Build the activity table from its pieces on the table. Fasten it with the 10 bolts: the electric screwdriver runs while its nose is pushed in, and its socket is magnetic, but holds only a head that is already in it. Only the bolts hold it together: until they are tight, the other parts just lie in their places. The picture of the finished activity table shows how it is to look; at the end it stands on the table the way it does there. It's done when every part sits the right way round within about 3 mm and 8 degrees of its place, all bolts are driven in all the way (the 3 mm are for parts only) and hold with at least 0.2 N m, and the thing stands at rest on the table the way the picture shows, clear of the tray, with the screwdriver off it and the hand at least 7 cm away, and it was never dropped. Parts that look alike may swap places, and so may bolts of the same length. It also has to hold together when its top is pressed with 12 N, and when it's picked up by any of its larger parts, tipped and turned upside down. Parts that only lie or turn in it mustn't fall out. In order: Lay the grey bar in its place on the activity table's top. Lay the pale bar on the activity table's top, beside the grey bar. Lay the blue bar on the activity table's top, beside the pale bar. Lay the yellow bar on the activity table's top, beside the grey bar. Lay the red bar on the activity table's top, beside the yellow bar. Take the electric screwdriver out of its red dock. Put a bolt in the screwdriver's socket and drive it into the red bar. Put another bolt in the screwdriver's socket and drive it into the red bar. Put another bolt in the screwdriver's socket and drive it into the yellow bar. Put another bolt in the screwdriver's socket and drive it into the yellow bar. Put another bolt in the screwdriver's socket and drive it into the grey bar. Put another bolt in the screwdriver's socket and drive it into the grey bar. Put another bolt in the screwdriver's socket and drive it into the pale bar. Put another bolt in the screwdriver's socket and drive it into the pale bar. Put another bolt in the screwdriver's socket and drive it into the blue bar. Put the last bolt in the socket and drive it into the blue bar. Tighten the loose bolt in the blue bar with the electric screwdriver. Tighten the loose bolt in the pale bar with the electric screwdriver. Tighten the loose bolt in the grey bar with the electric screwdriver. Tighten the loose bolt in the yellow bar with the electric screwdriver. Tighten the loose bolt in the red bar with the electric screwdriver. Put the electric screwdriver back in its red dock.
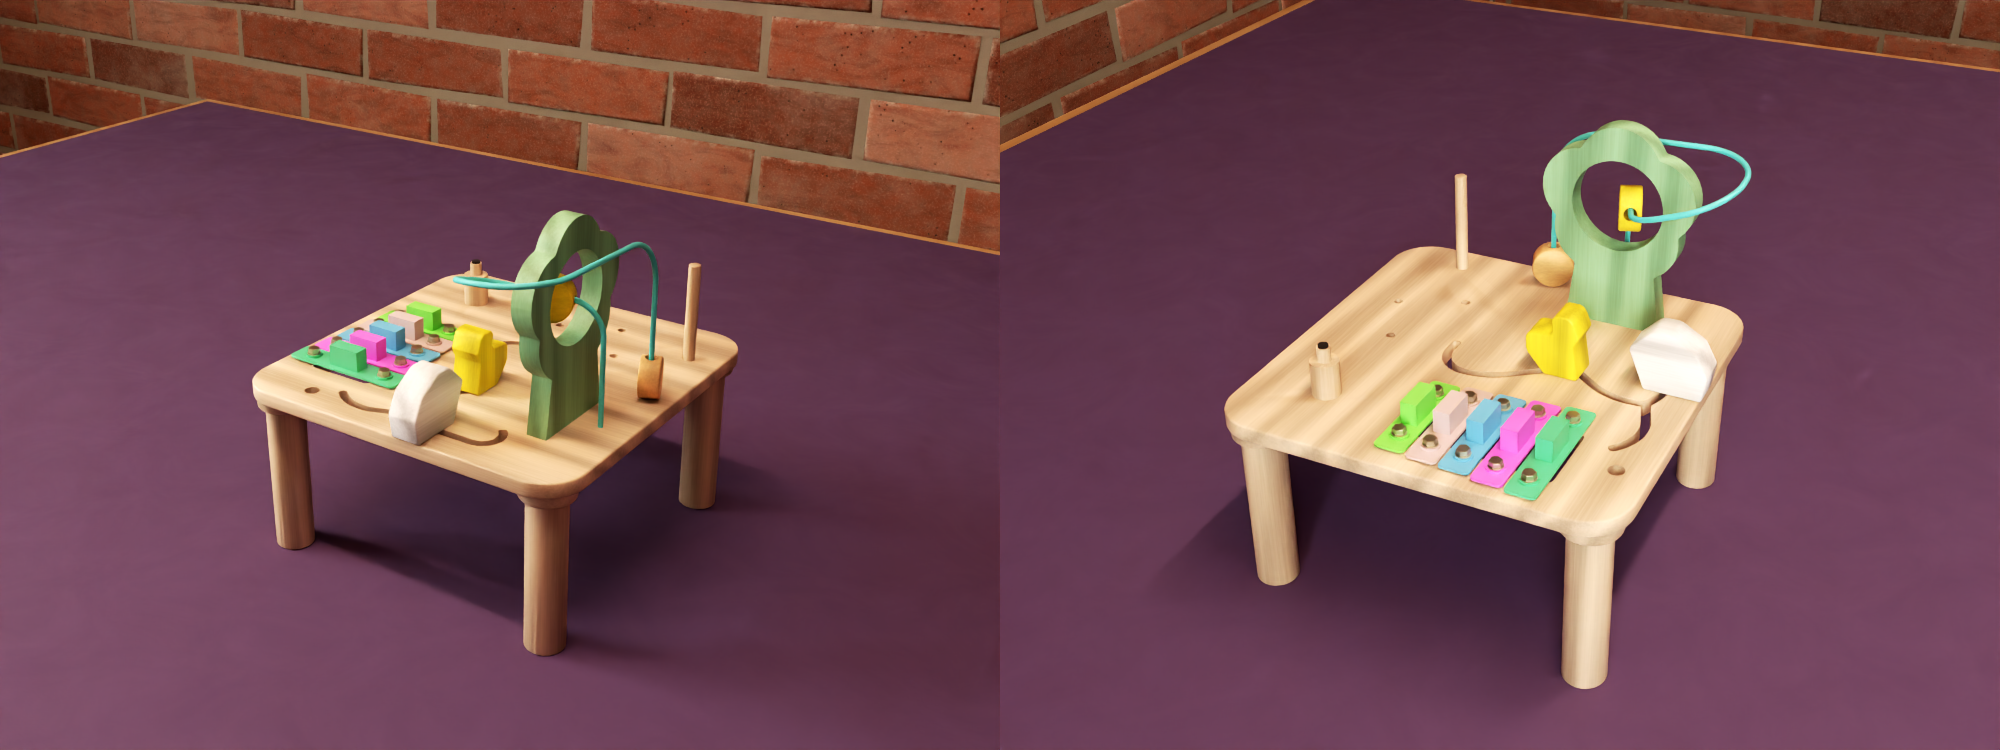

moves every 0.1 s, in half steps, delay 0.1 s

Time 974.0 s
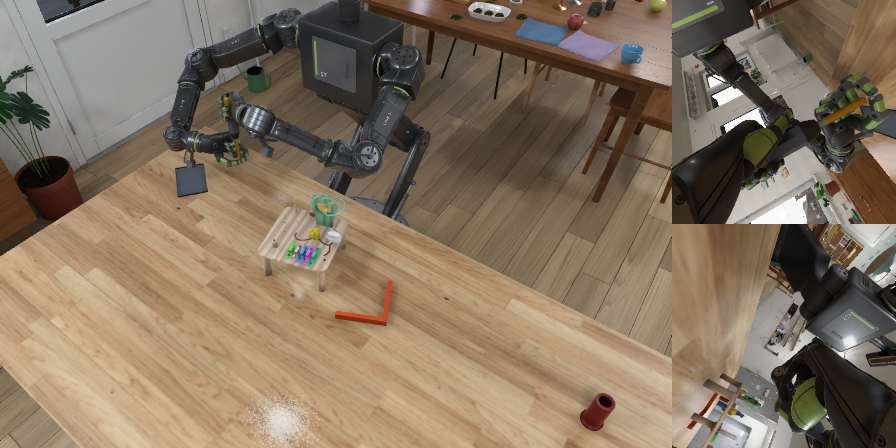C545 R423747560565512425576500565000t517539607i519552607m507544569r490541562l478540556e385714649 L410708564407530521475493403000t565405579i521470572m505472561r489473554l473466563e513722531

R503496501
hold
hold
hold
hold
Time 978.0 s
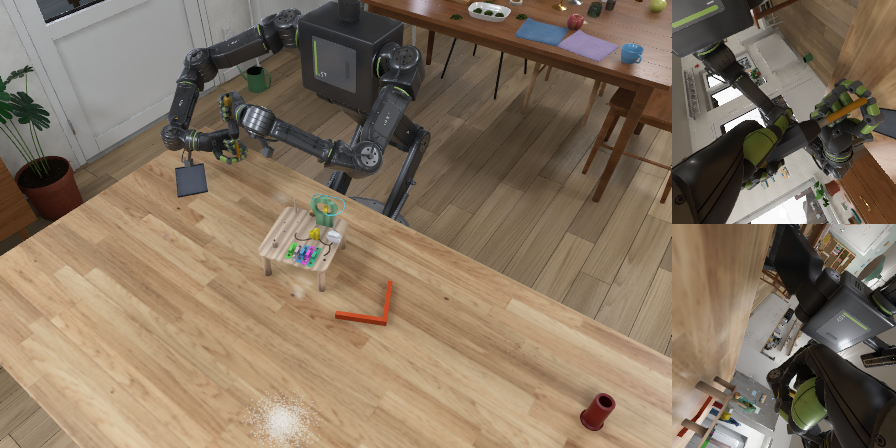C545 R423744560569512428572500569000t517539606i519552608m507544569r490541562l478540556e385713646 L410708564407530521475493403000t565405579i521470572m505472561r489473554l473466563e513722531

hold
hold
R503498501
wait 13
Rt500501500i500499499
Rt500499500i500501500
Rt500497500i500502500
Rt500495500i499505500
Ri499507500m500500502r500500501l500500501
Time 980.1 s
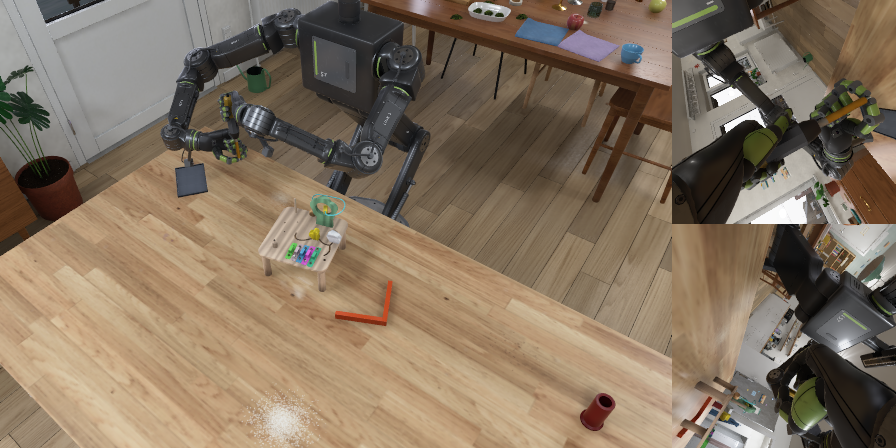C545 R423744560569512428572500569000t517538606i519553608m507544569r490541562l478540556e385713646 L410708564407530521475493403000t565405579i521470572m505472561r489473554l473466563e513722531

Rt500498500r500500502l500500502
Rm500499503l501499502
Rm500500502r500500502l501499502
R501500502m500500502r500500502
R500502504m499500502l500500501
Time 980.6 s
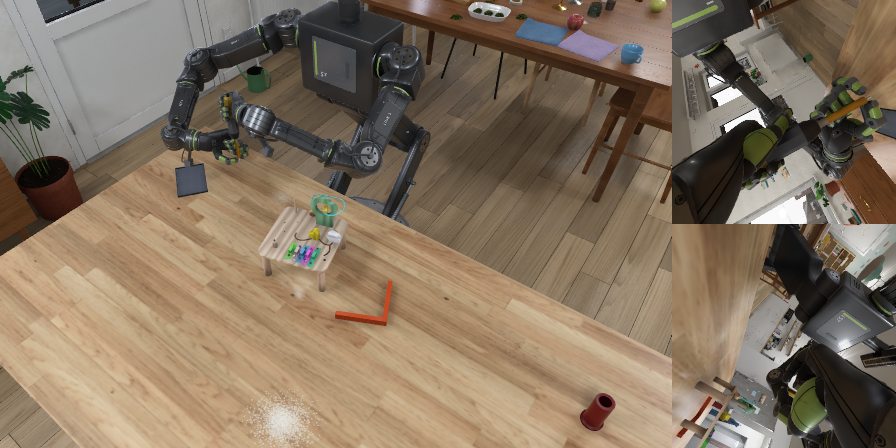C545 R423744560569512429572500569002t517534606i518560608m507543572r490541564l479539558e385713646 L410708564407530521475493403000t565405579i521470572m505472561r489473554l473466563e513722531

R496504509r500499501
R491504513r500499501
R487506518 L511496490498498501500
R485508523i500499500 L522496473499494503500
R477506521t500504500i500495500 L534498451497488504500
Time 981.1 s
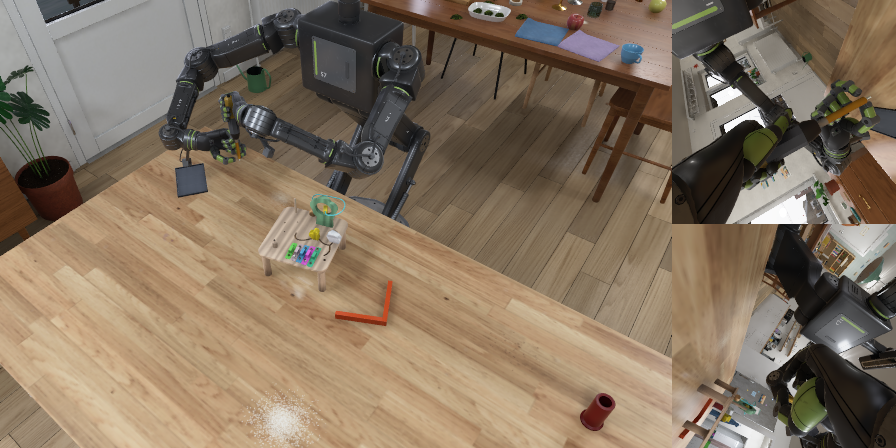C545 R420746564569512428572500569002t517534606i518560608m506543574r490540566l479539559e385713648 L411708562407529520477492403000t565405579i521470572m505472561r489473554l473466563e514723531

R469500514 L543500435496484505500
R460498505i501495500 L549502424496484505500e563504479
R452500502498500501500t500502500i501495499 L553506419496482505500
R453500501i500495499 L555506418494482505500
R462498506t500498500i500499500 L555510423494482505500
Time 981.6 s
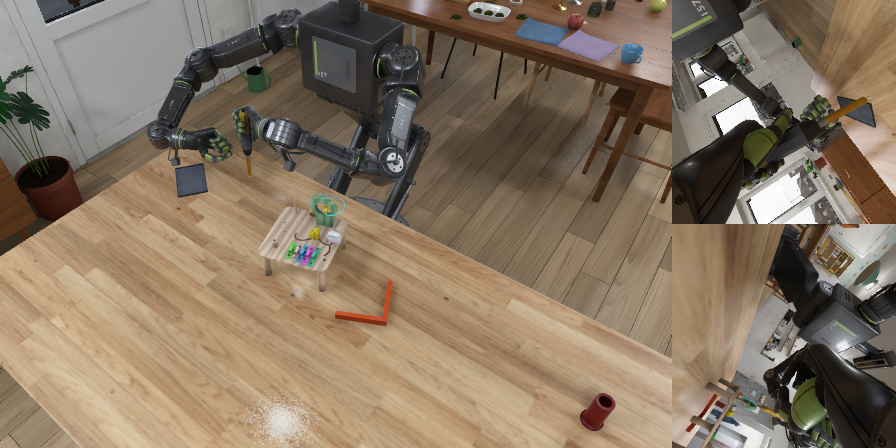C545 R409747566569512428572501569000t517539606i519553608m506543574r490540566l479539559e385714648 L422709543403525505492488401000t565405579i521470572m505472561r489473554l473466563e529725527

R479496504t500500499i500498499m500501499r500500499l500500499 L556506424494482505500
Rm500501498r500500498l500501498 L557502422493480504500
R501496502m500500497r500500497 L555500423493480504500e561498496
Rm500500498l500501498 L553502424493480504500
Rr500501498 L555504423493480504500
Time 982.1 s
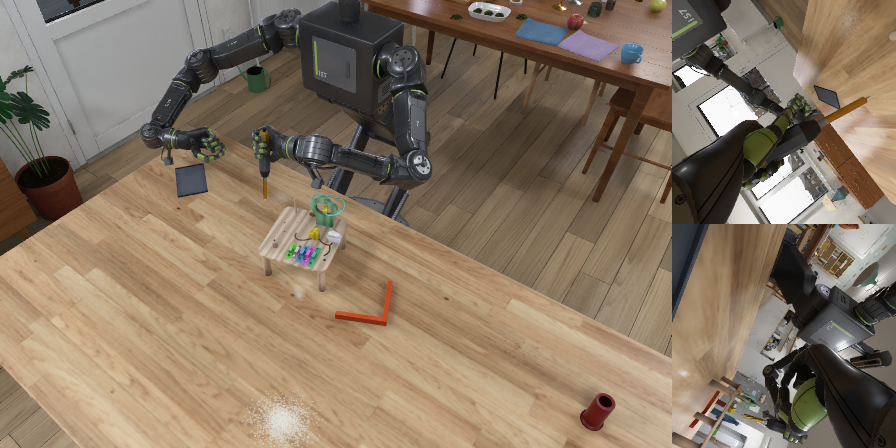C545 R405747567569512428572501569000t517538606i519552607m506543571r490540564l478540557e385714646 L437711521403520486510482402000t565405579i521470572m505472561r489473554l473466563e546727525

Ri500499500m500500499 L555504418493480504500
L554506421493480504500e547496503
L553506428493480504500
Rt500501500 L550508432493480504500
L545510434495482503500
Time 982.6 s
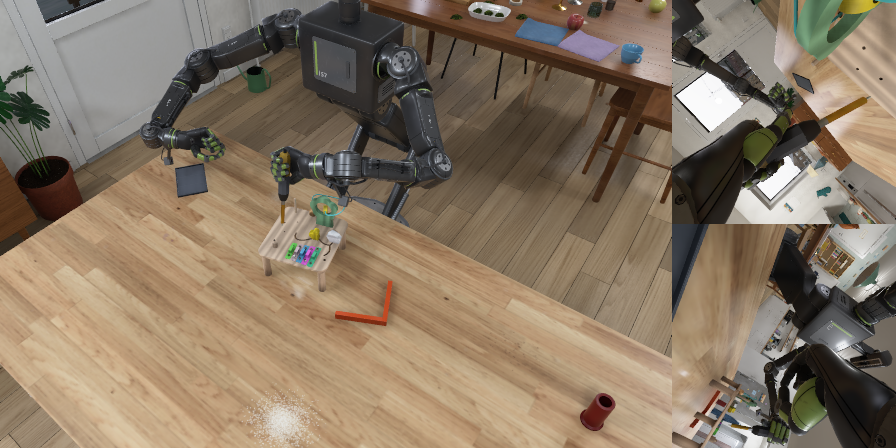C545 R405747567569512428572501569000t517538606i519551607m506543570r490541562l478540556e385713646 L451713499407514467529476407000t565405579i521470572m505472561r489473554l473466563e560727526

L533518450494484501500
Ri500499499 L516526474494488501500
L504522495497492499500
R501498502 L501508502
L501498502500498500500
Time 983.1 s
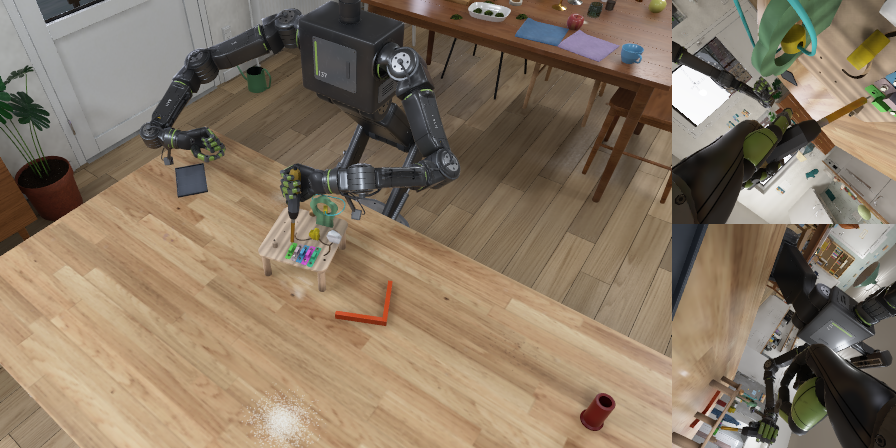C545 R405747567569512428572501569000t517538606i519551607m506543570r490541562l478540556e385713646 L457719490411511457539473412000t565405579i521470572m505472561r489473554l473466563e565729529

Ri500499500
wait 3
Rt500502499
L502498504
hold
hold
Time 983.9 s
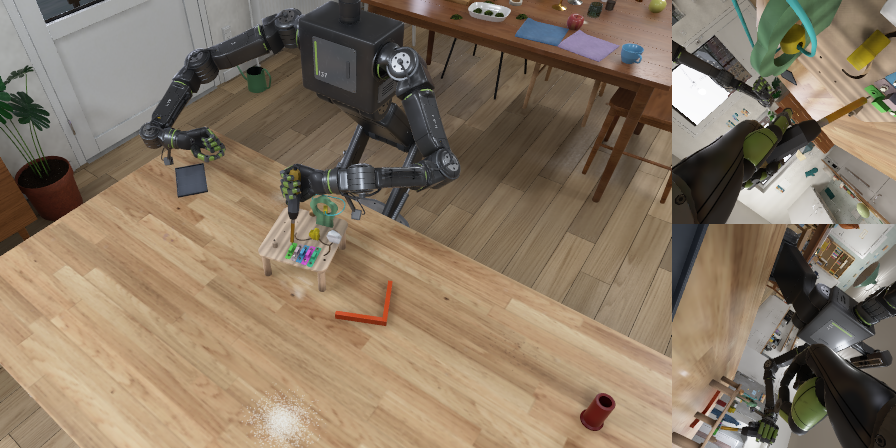C545 R405747567569512428572501569000t517539606i519551608m506543570r490541562l478540556e385713646 L457719490411511456540473412000t565405579i521470572m505472561r489473554l473466563e566730529

L501496502
hold
hold
hold
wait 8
L505500502
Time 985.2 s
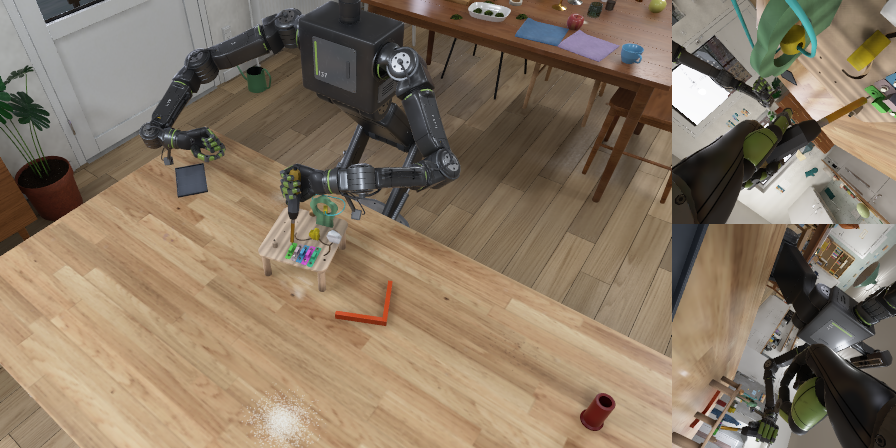C545 R405747567569512428572501569000t517539606i519551608m506543570r490541562l478540556e385713646 L457719490411511456540473412000t565405579i521470572m505472561r489473554l473466563e566730529

L508502503
L508504503
hold
L501498502
L499498503
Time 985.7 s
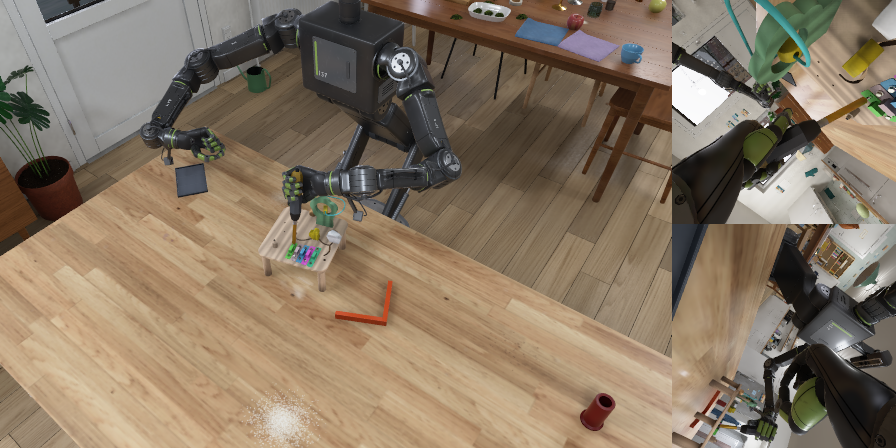C545 R405747567569512428572501569000t517539606i519551608m506543570r490541562l478540556e385714646 L458720490411511456540473412000t565405579i521470572m505472561r489473554l473466563e567730530

hold
hold
L502496504
L503496505
Le504494498
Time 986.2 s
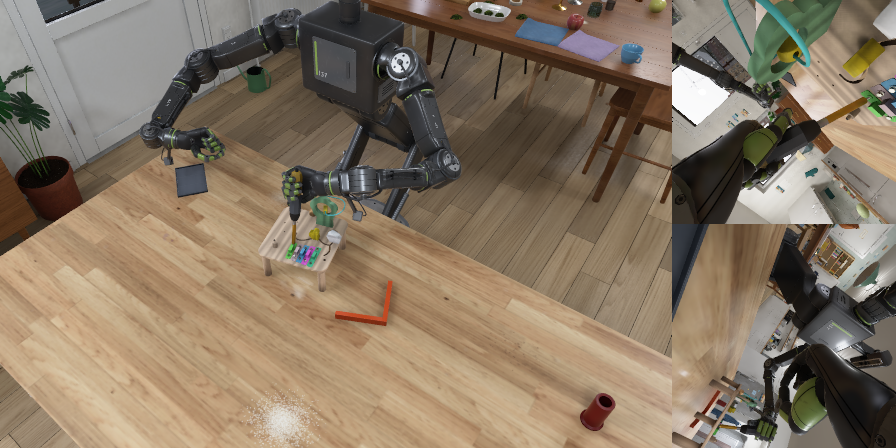C545 R405747567569512428572501569000t517539606i519551608m506543570r490541562l478540556e385713646 L458720490411511456540473412000t565405579i521470572m505472561r489473554l473466563e566730530

L501498502502500499500
L495496491511500495500
L490494480519500493500
L490494471524500490500
L492498471524500490500
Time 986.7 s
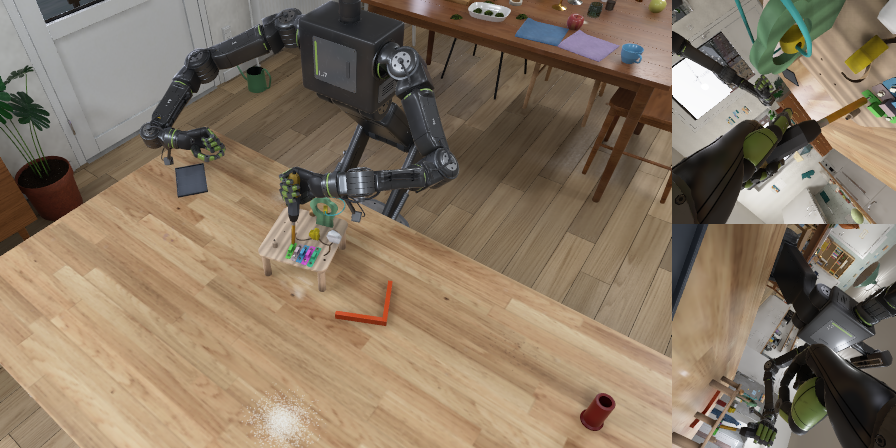C545 R405747567569512428572501569000t517539606i519551608m506543570r490541562l478540556e385713646 L456720487411517458539479410000t565405579i521470572m505472561r489473554l473466563e564728528

L493498472524500490500
L493498477522500491500
L495496487515500495500
hold
hold
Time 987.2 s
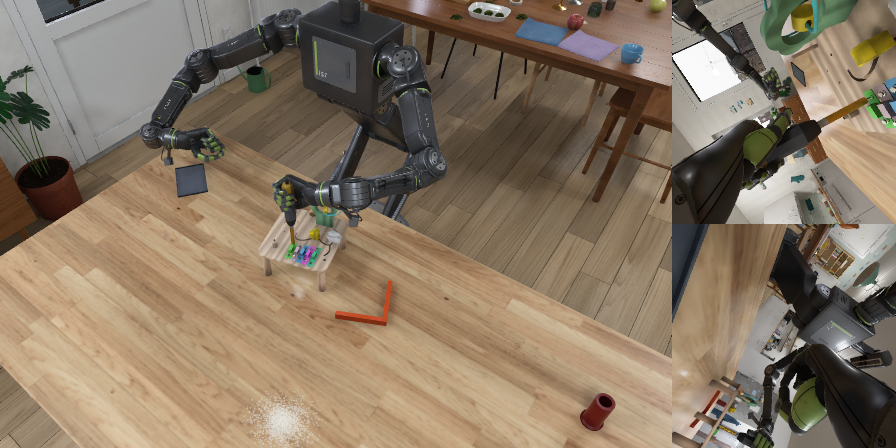C545 R405747567569512428572501569000t517539606i519551608m506543570r490541562l478540556e385713646 L454721481412530462537493408000t565405579i521470572m505472561r489473554l473466563e555724524

L504496503
hold
hold
hold
hold
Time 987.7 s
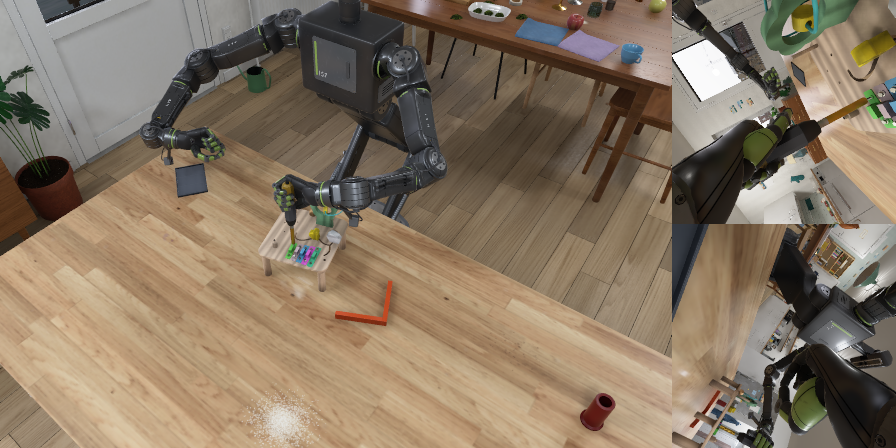C545 R405747567569512428572501569000t517539606i519551608m506543570r490541562l478540556e385713646 L454721481412530462538493408000t565405579i521470572m505472561r489473554l473466563e555724524

hold
hold
hold
hold
hold
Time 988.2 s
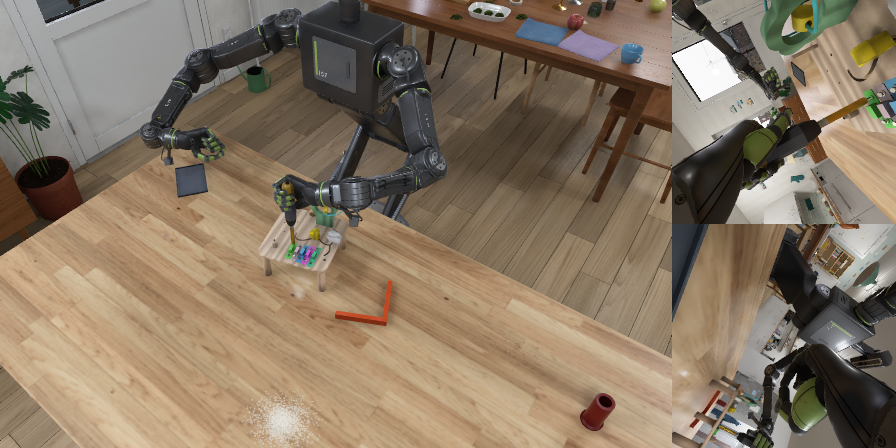C545 R405747567569512428572501569000t517539606i519551608m506543570r490541562l478540556e385713646 L454721481412530462538493408000t565405579i521470572m505472561r489473554l473466562e555724524

hold
hold
hold
hold
hold
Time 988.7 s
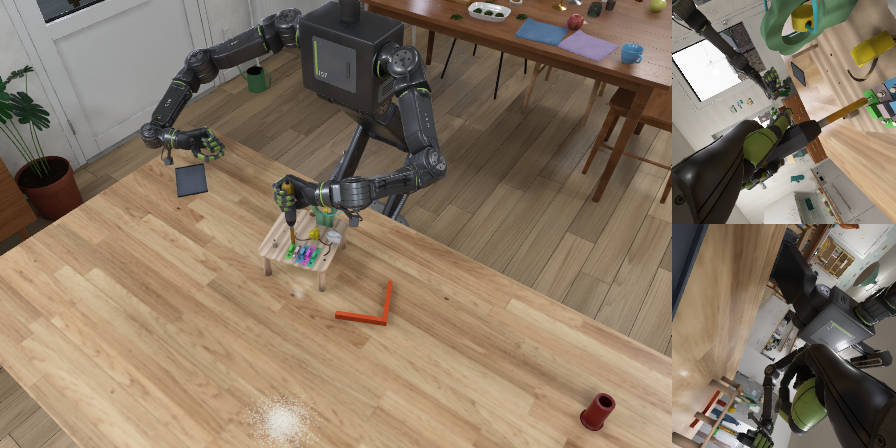C545 R405747567569512428572501569000t517539606i519551608m506543570r490541562l478540556e385713646 L454721481412530462538493408000t565405579i521470572m505472561r489473554l473466562e555724524

hold
hold
hold
hold
hold
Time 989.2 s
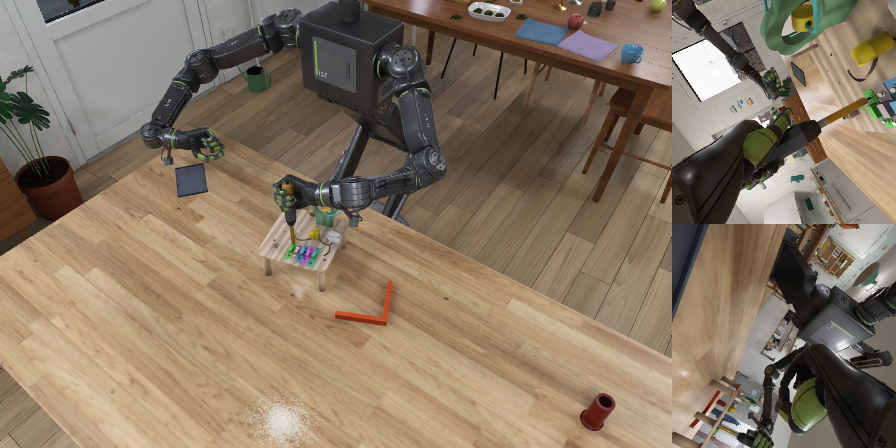C545 R405747567569512428572501569000t517539606i519551608m506543570r490541562l478540556e385713646 L454721481412530462538493408000t565405579i521470572m505472561r489473554l473466562e555724524

hold
hold
L501500502503498496500
L500504500
L500504500503500496500l500500498
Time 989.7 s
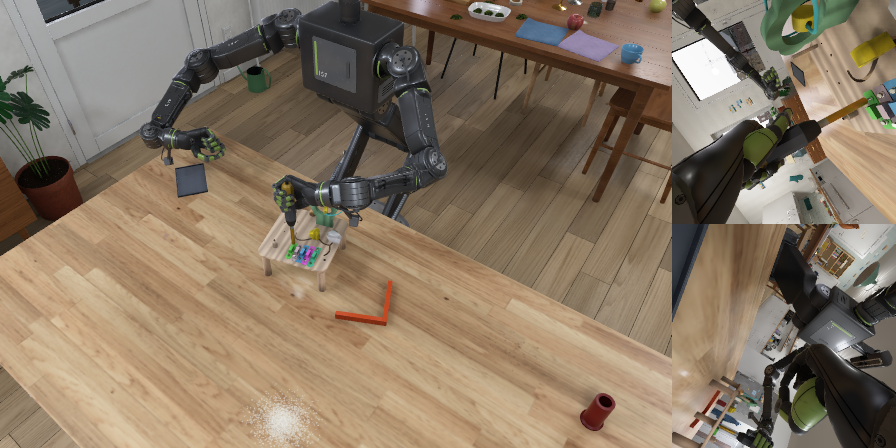C545 R405747567569512428572501569000t517539606i519551608m506543570r490541562l478540556e385713646 L454721480413531462538493408000t565405579i521470572m505472561r489473554l473466562e555724524

L501502502
L499500503
L498500505
L501500502
L504500500
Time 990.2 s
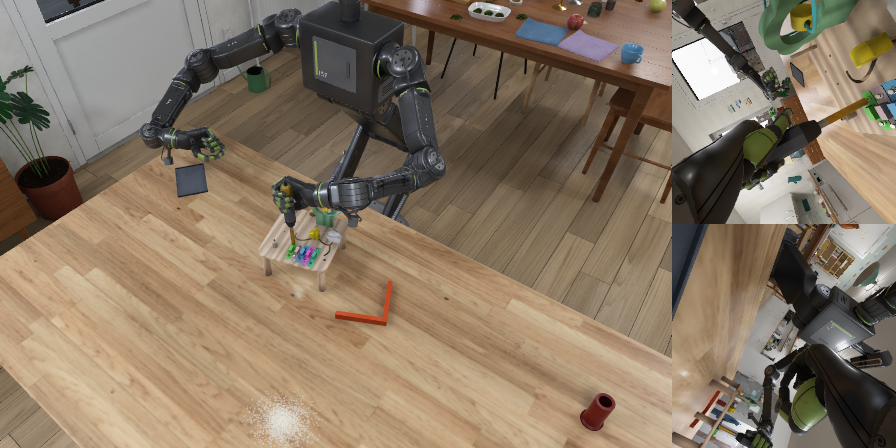C545 R405747567569512428572501569000t517539606i519551608m506543570r490541562l478540556e385713646 L454722480413532462538493408000t565405579i521470572m505472561r489473554l473467562e554724524

hold
L502500504
hold
L501500502
hold
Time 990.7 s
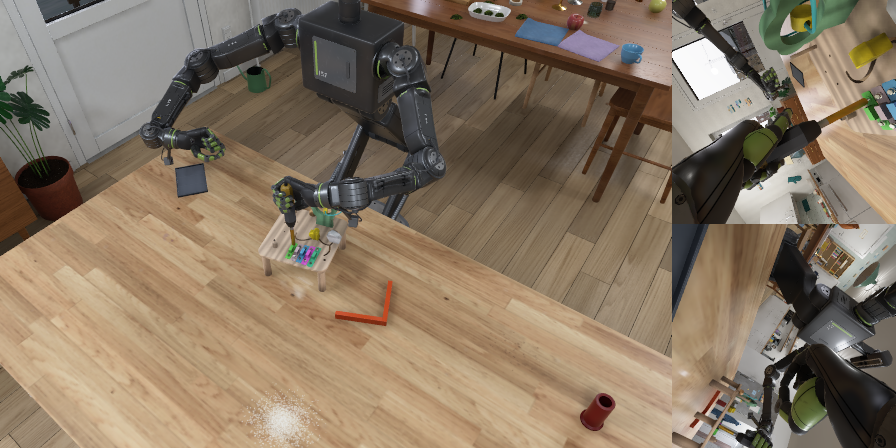C545 R405747567569512428572501569000t517539606i519551608m506543570r490541562l478540556e385713646 L454722480413532462538493408000t565405579i521470572m505472561r489473554l473467562e554724524

L504500503
L502500504
L501502502
L499502503
hold
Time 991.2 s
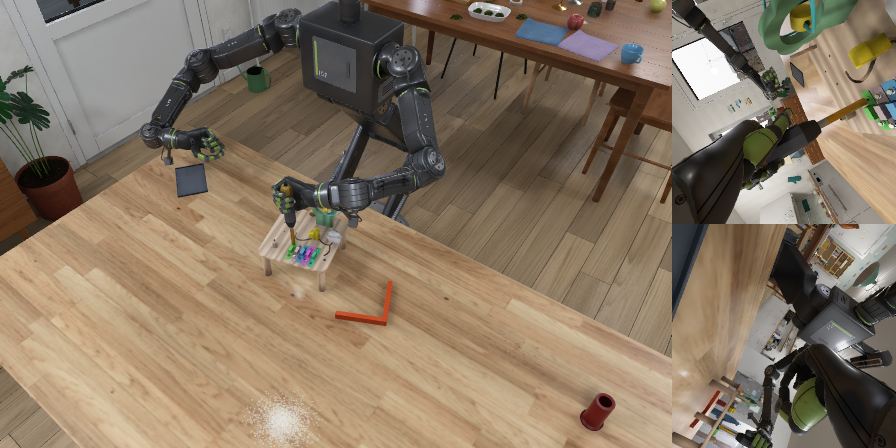C545 R405747567569512428572501569000t517539606i519551608m506543570r490541562l478540556e385713646 L454722480413532462538493408000t565405579i521470572m505472561r489473554l473467562e554724524

hold
L502500504500500500500
hold
hold
hold
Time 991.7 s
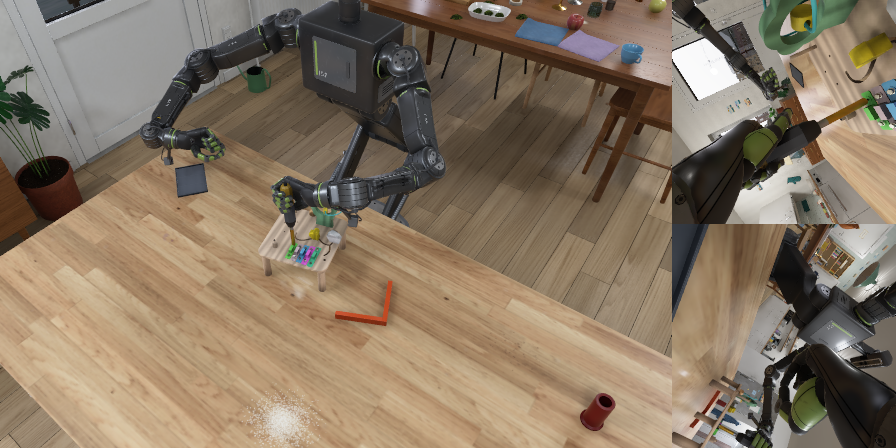C545 R405747567569512428572501569000t517539606i519551608m506543570r490541562l478540556e385713646 L454722480413532462538493408000t565405579i521470572m505472561r489473554l473467562e554724524

hold
hold
L501502502
hold
hold
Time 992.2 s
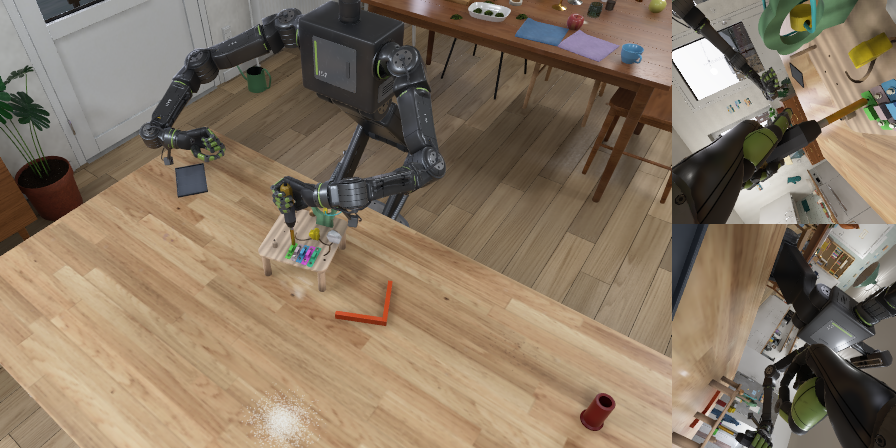C545 R405747567569512428572501569000t517539606i519551608m506543570r490541562l478540556e385713646 L454722480413532462538493408000t565405579i521470572m505472561r489473554l473467562e554724524

hold
hold
hold
hold
hold
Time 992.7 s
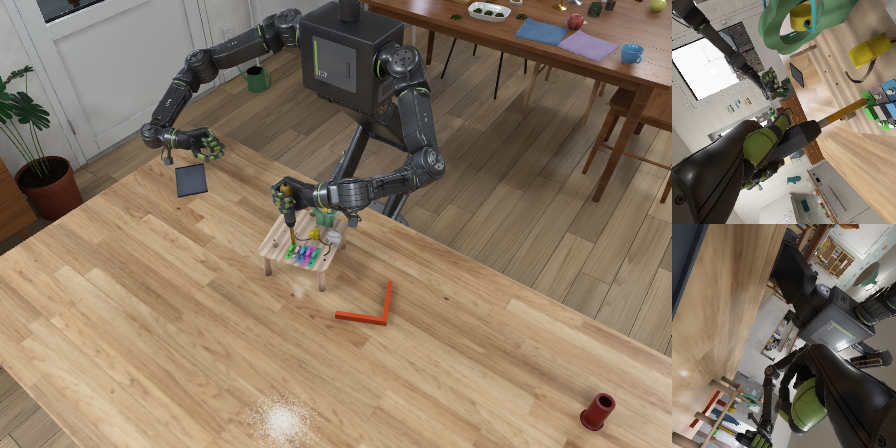C545 R405747567569512428572501569000t517539606i519551608m506543570r490541562l478540556e385713646 L454722480413532462538493408000t565405579i521470572m505472561r489473554l473467562e554724524

hold
hold
hold
hold
hold
